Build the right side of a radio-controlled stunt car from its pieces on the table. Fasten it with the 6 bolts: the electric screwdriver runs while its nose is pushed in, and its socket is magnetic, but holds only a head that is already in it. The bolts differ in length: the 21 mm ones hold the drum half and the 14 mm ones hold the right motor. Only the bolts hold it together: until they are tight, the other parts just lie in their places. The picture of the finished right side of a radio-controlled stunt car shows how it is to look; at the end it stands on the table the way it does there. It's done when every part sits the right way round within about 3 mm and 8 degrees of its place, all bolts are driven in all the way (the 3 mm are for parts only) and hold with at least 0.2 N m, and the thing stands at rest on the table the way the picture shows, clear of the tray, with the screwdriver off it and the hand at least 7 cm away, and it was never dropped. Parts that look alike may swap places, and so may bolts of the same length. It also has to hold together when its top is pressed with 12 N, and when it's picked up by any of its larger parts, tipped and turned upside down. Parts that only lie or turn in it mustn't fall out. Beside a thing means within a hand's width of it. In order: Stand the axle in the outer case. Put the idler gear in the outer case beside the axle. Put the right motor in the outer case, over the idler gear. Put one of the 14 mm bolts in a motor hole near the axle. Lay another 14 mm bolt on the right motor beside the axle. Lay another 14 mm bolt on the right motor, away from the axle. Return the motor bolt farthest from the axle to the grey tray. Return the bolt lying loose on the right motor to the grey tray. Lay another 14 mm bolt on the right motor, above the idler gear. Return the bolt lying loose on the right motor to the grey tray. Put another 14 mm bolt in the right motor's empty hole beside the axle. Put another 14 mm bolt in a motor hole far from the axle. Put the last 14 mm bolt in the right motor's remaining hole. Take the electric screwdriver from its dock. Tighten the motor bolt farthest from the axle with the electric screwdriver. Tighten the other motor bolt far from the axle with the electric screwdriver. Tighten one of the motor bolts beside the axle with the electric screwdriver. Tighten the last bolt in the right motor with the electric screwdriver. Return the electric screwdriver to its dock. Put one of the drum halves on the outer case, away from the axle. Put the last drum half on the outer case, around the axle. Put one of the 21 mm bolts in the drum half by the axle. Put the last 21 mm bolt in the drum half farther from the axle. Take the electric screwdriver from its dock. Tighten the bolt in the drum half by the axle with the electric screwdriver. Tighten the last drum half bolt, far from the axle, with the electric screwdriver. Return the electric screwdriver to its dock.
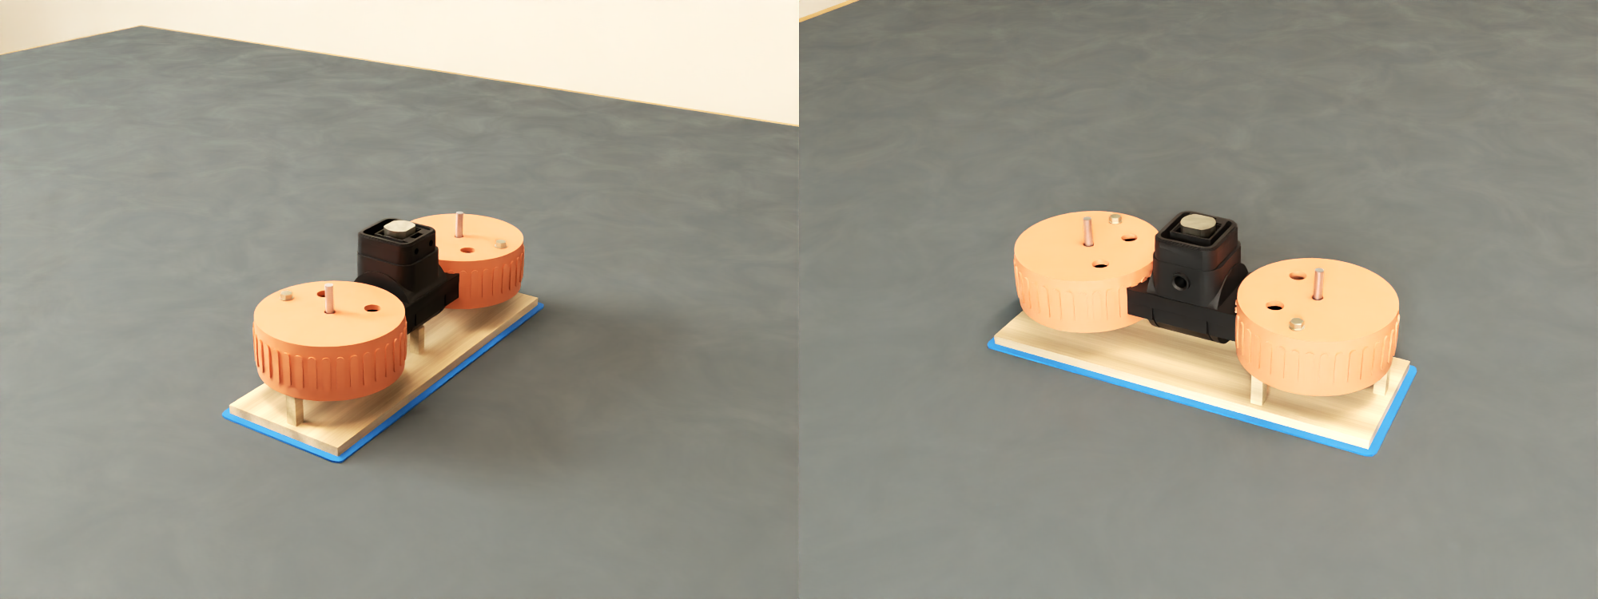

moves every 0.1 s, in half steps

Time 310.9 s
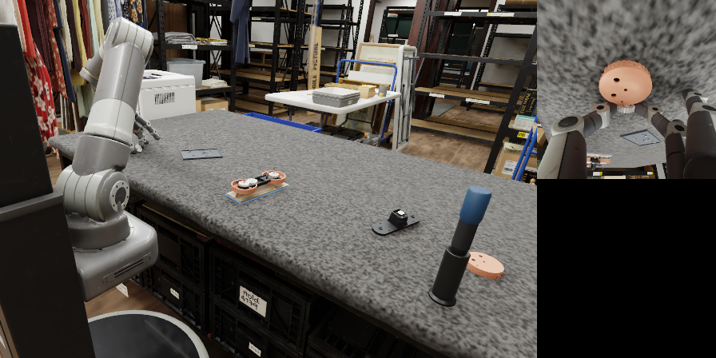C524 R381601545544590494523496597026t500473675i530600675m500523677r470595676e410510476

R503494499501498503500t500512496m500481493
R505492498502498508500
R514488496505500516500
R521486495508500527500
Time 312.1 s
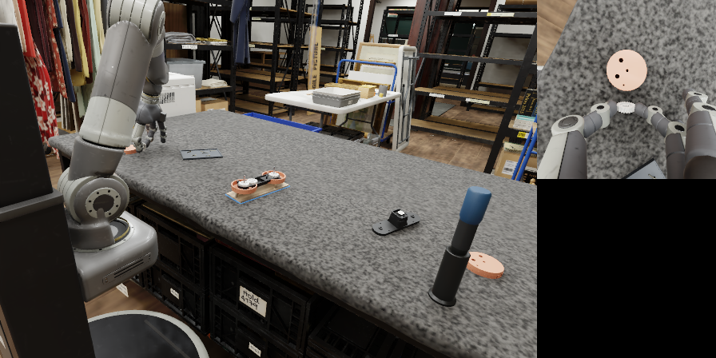C524 R389599543470594515521491597026t500473675i530599675m500522676r470595676e428495443

R519506499515496552500e554510481
R519506499515496552500m500483494
R517508498515494547500
R515508497512496541500
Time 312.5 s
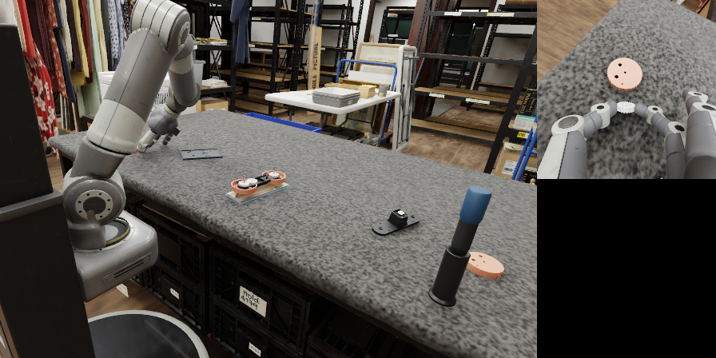C524 R392600542438575523521487597026t500473675i530599675m500522676r470595676e444500441

R511508497508496532500
R507508499504498518500
R504508500500500509500t500510497
R501506498m500484494
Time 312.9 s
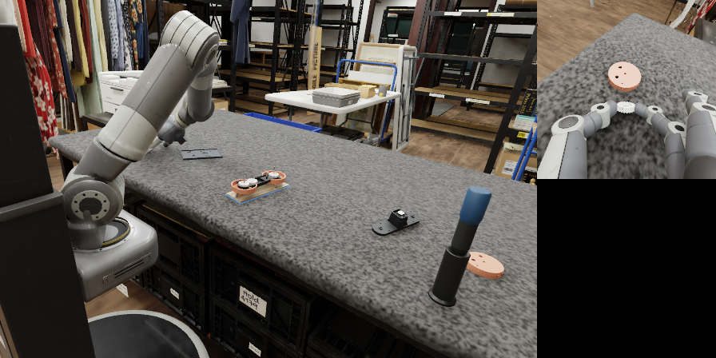C524 R394601542427564525522488597026t500473675i530599675m500522676r470595676e457506442

hold
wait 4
Rt500509497m500485495
Rt500504499m500493498
Rt500499500m500501500
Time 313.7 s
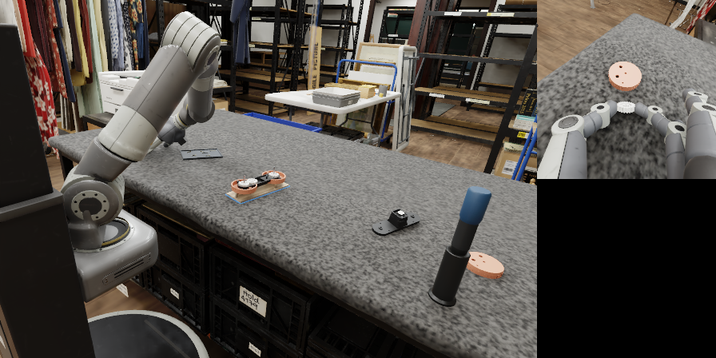C524 R394602542427564525522487597027t500473675i530599675m500523677r470595676e457507442

Rt500498500m500502500
Rt500497500m500503500
Rt500496500m500503500
Rt500497500
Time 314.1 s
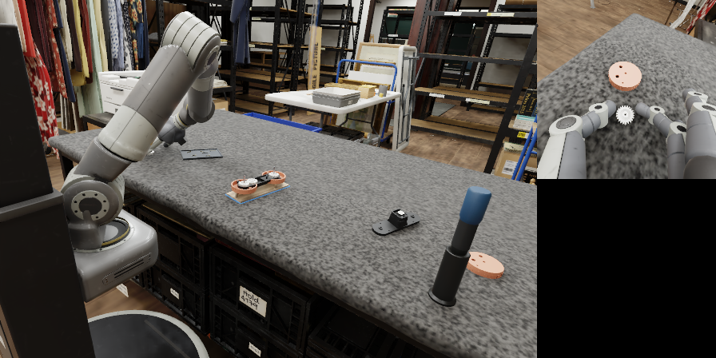C524 R394602542427564525522487597034t500469675i530599675m500527677r470595676e457507442

hold
hold
Rt500497500i500512492m500504500r500512494
Rt500497500i500519488m500505500r500518490
Rt500497500i500519487m500505501r500520488
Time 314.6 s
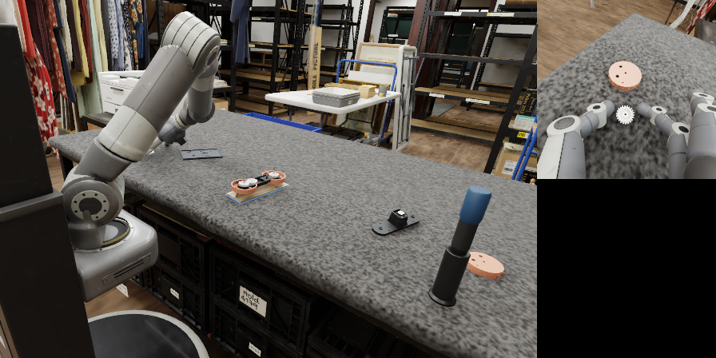C524 R394602542427564525522488597040t500467675i530610669m500530677r470605671e457507442

Ri500513490r500518487
Rt500498501r500513490
Rt500498500i500505496
Ri500505496
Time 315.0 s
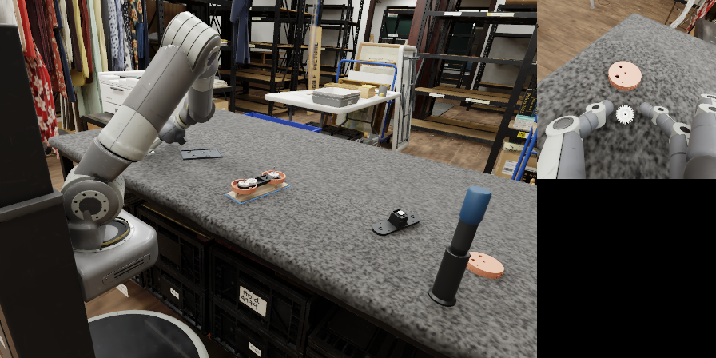C524 R394602542427564525522488597044t500465676i530620661m500533678r470623658e457507442

Rt500498500i500505496
hold
Rt500498501
R500496500
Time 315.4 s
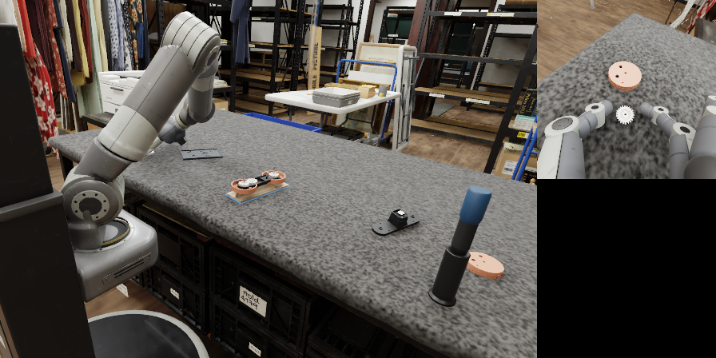C524 R394602542427564525522488597045t500464676i530624658m500533678r470624657e457507442

R500492500t500499501
R498486499499500497500t500501500
R498482499496500491500
R497480501493502483500
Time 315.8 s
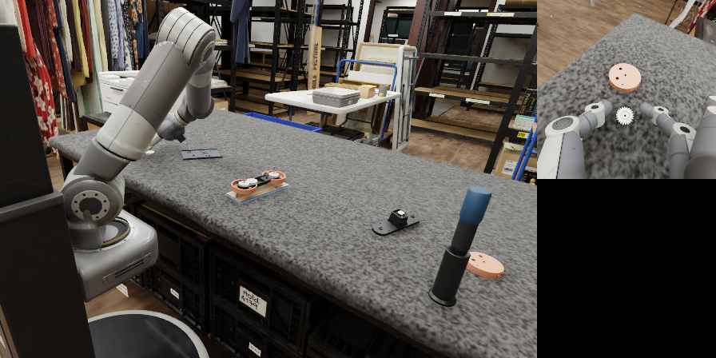C524 R394599542429566524522489597046t500463676i530624657m500533678r470624657e453504441

R497480501491502475500
R500484500487502465500
R498488499485504457500
R497490501482504454500
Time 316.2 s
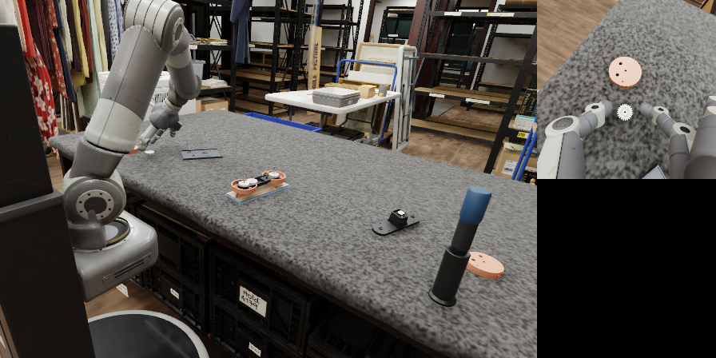C524 R394596542448583518522492597046t500464676i530624657m500533678r470624657e436496440

R496490503481502451500
R498492504483502452500
R499492502484502455500
R500494500485502460500
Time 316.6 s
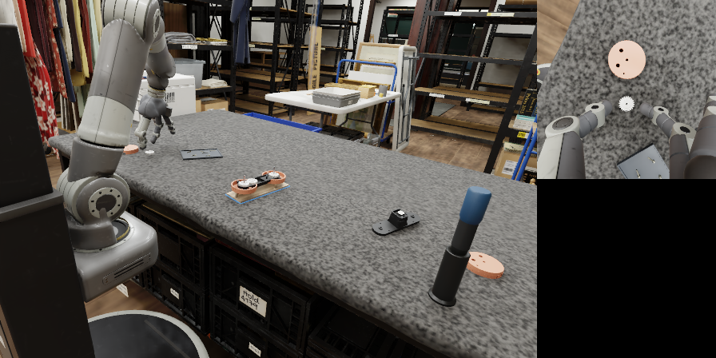C524 R394594542480598507522498598046t500464676i530624657m500533678r470624657e425495445

R499498502489500466500
R497498501491500475500
R499500502495500484500
R500502500498500492500
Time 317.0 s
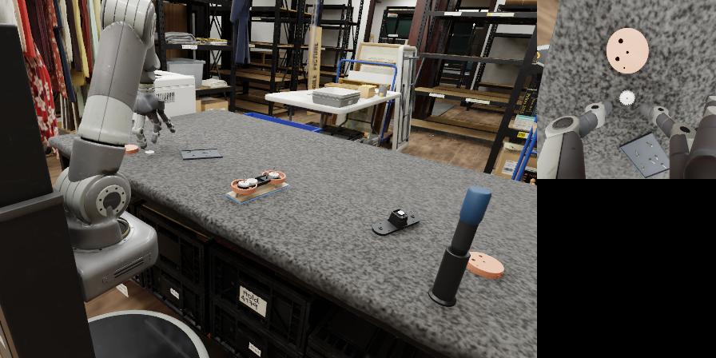C524 R395594542499600500522500597046t500464676i530624657m500533678r470624657e421496451

R500500500
hold
hold
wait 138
Rt500496502m500505502
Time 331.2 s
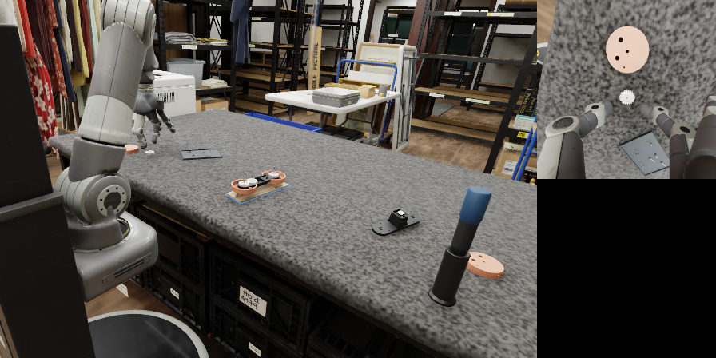C524 R395594542500600500522500597046t500464676i530624657m500533678r470624657e421497451

Rt500480505m500521504
Rt500464505m500540504
Rt500453499m500543499
Rt500461495m500536495
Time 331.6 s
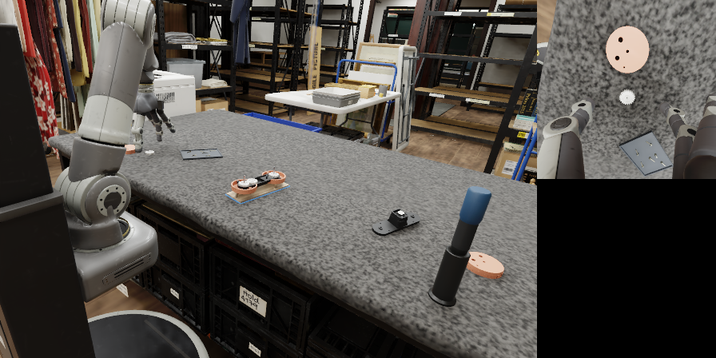C524 R395594542500600500522500597128t500425681i530624657m500576682r470624657e421497451

hold
Rt500488496
hold
hold
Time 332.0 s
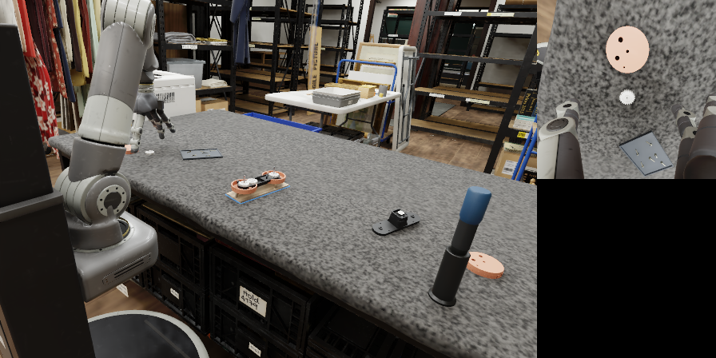C524 R395594542500600500522500597152t500408676i530624657m500590678r470624657e421497451

Rt500499499m500501500
hold
hold
R500494500
R500488500t500501500m500499500
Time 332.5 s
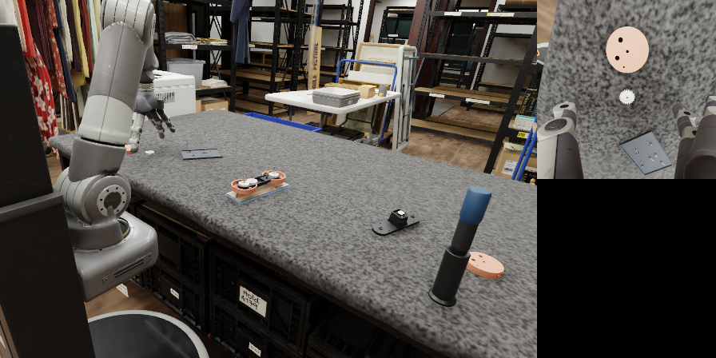C524 R395593542500600500522500597152t500408676i530624657m500591678r470624657e421497451

R500480500t500504502i500498502m500494502r500498502
R500476500t500509503i500495504m500486504r500494505
R500478500500502500500t500518506i500494506m500472507r500493506
R500482500500504500500t500520505i500492506m500469506r500492506
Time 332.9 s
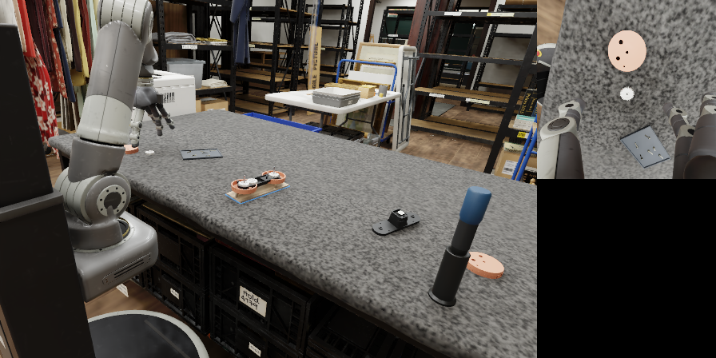C524 R394588542500600500523500597127t500420680i530620661m500570684r470619662e420496450

R499492502500506500500t500524504i500492506m500464502r500492506
R499500502500506500500t500518502i500490507r500492506
R500510500500506500500t500515499i500496503m500482497r500492505
R498516499500508500500t500514497i500498501m500489496r500492505
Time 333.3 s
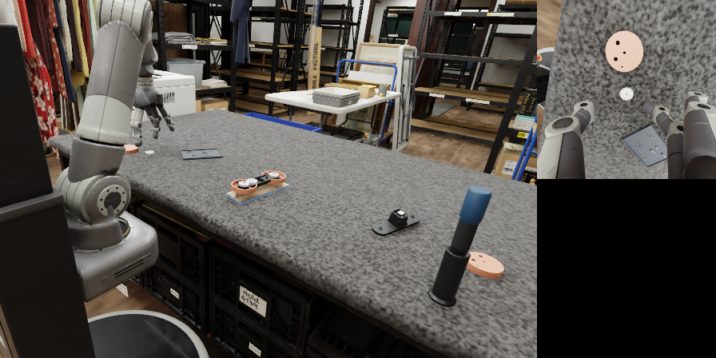C524 R394589542500600500528500596074t500441682i530606672m500538683r470608669e420496450

R498518499500510500500t500524493i500501499m500477488r500492505
R499518502500508500500t500527491i500499500m500479488r500492505
R500518500500508500500t500524491i500497502m500483490r500492504
R500518500500508500500t500519492i500494503m500489495r500494503
